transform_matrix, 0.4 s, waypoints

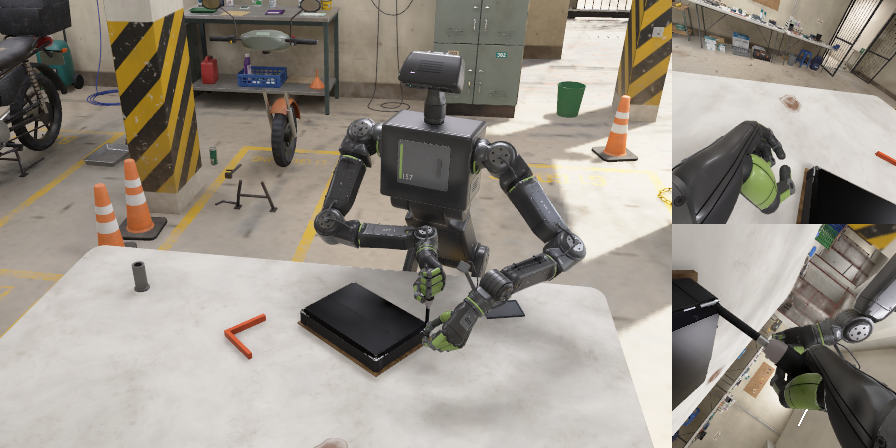R 477 128 180, 96 -27 -11, 26 96 -9, 0, tips 35 63 103, 20 37 69, 5 35 69, -9 32 64, -22 32 59. L 573 188 129, 10 -79 -61, -96 -23 13, 2, tips 18 -35 106, 18 -60 108, 6 -43 74, -10 -40 66, -21 -39 59. Base. Camera 1828 588 1147, -79 -40 -47, -45 89 -1
right matrix: -0.132 0.256 0.958 0.477 -0.062 0.962 -0.266 0.128 -0.989 -0.094 -0.111 0.180; gripper: 0.000; thumb: 0.035 0.063 0.103; index: 0.020 0.037 0.069; middle: 0.005 0.035 0.069; ring: -0.009 0.032 0.064; little: -0.022 0.032 0.059
left matrix: 0.245 -0.964 0.103 0.573 -0.570 -0.229 -0.789 0.188 0.784 0.135 -0.606 0.129; gripper: 0.002; thumb: 0.018 -0.035 0.106; index: 0.018 -0.060 0.108; middle: 0.006 -0.043 0.074; ring: -0.010 -0.040 0.066; little: -0.021 -0.039 0.059
base: 0.000 0.000 0.000

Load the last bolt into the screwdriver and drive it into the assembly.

right matrix: -0.135 0.256 0.957 0.473 -0.055 0.963 -0.265 0.126 -0.989 -0.088 -0.115 0.179; thumb: 0.035 0.065 0.102; index: 0.019 0.045 0.058; middle: 0.005 0.047 0.059; ring: -0.010 0.042 0.049; little: -0.021 0.041 0.051
left matrix: 0.243 -0.965 0.103 0.573 -0.573 -0.228 -0.787 0.188 0.783 0.132 -0.608 0.128; gripper: 0.003; thumb: 0.017 -0.034 0.106; index: 0.018 -0.059 0.108; middle: 0.006 -0.044 0.074
